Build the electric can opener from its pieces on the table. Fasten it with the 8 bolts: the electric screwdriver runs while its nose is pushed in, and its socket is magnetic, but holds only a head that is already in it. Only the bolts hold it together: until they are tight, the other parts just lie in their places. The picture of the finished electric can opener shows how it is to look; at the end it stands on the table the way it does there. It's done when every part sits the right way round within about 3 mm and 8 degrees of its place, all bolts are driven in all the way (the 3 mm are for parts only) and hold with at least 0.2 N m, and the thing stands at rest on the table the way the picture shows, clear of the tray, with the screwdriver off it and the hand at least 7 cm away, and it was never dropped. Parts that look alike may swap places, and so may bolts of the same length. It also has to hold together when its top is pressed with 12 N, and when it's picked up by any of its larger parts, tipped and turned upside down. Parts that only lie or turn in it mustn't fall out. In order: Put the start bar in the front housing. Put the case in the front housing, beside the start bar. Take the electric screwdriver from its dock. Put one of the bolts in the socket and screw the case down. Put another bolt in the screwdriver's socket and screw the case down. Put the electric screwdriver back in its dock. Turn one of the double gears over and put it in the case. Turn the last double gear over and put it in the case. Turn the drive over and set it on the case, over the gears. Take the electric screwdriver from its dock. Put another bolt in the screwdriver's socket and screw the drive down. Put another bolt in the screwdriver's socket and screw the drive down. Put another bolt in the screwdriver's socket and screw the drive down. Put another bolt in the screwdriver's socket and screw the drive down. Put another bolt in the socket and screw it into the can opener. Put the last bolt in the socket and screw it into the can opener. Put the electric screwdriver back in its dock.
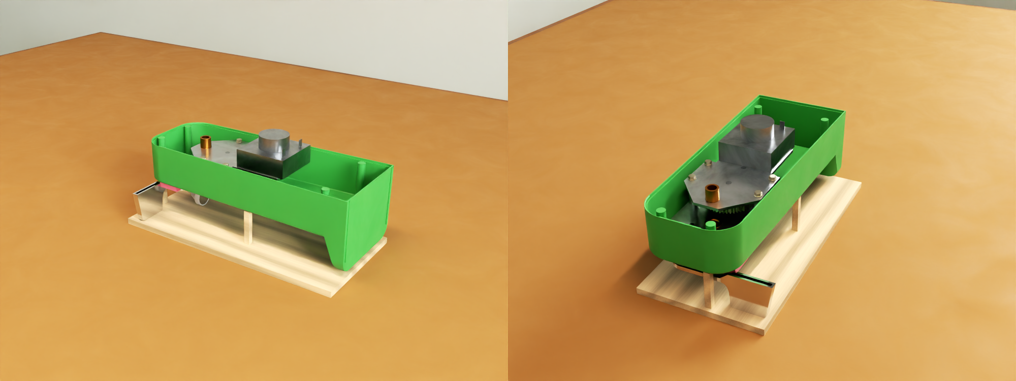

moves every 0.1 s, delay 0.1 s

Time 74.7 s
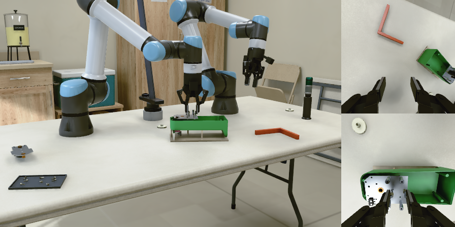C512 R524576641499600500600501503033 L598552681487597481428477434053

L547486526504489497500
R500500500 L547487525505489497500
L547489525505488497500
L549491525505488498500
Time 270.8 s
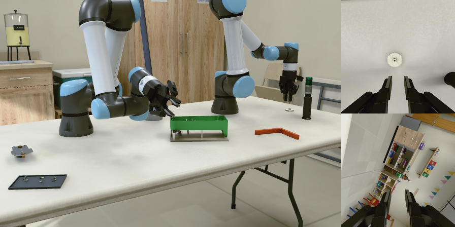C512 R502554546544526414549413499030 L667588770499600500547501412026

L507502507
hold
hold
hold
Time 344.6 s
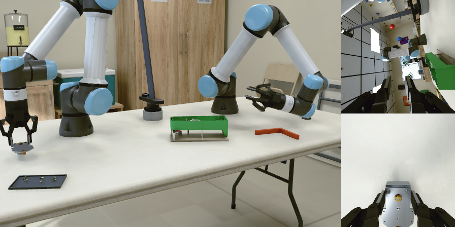C512 R367589583503600504590495542051 L588562667404472495475592469030

R545481512515520484500 L478499495491513485500
R552485513520523483500 L471499493488517480500
R553486513524524486500 L466498492486519477500
R553485513526523489500 L464498492485519475538
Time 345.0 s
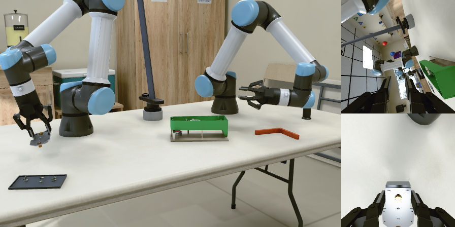C512 R388583588528593525595470506051 L576561664402500521491590457030

R552486513529522492500 L464498492484518475500
R550488512530521495500 L465498491482517475500
R548488511532519499500 L465498491481516475500
R545488510532517502500 L466499490480514476500
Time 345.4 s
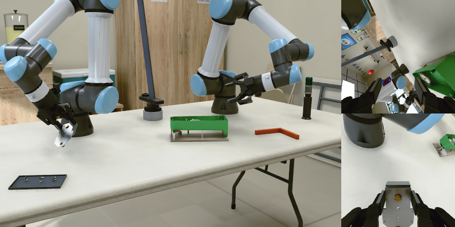C512 R409578594544574551589473464051 L561561660419543540508576436068

R544488510533515505500 L466498489478513476500
R543487511533514507500 L465497489476512476500
R542488511533512510500 L463497489474510477500
R541489510533510512500 L464497489473509480500
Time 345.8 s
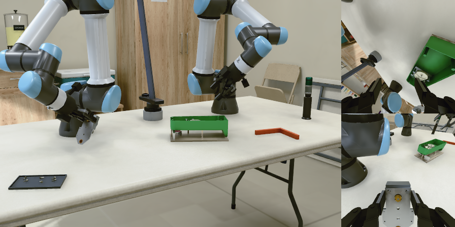C512 R428573599548550572580508441051 L545560655448579531515545412068

R540489510533508514500 L464497488471508482500
R540489511532507516500 L463496486469506483500
R538489511531505518500 L463496486468504486500
R538489510531503519500 L463495487466504489500
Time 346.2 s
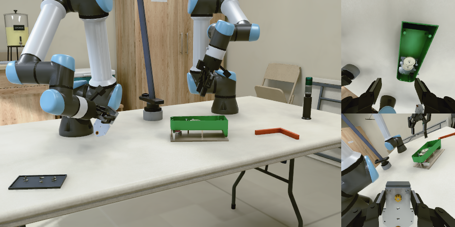C512 R445569603546525585567554448051 L529557648472596496511499401068

R537490508530502520500 L463496487465503492500
R537490508530501522500 L462496486464502495500
R537490509530499523500 L462496485464502499500
R536489509529497524500 L462496486464502503500
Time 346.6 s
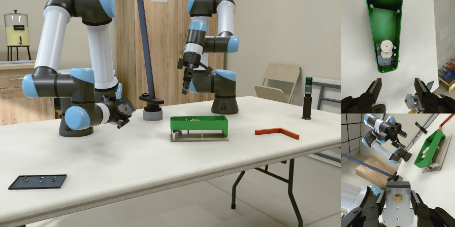C512 R461565607542502591542588479051 L512555642479584450505450414068

R536490509528496525500 L462496486464502507500
R536491509527495525500 L461496486465502510500
R535491508525494524500 L462498485468503512500
R532491507523494523500 L466500483472503512500
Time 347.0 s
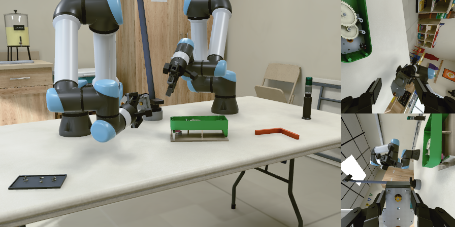C512 R476561611537482591506598517051 L495551636469547417511416448068

R525493506519495519500 L475503482481502510500
R518495504514496514500 L485507482491501505500
R510497502508497508500 L493506487496501502500
hold
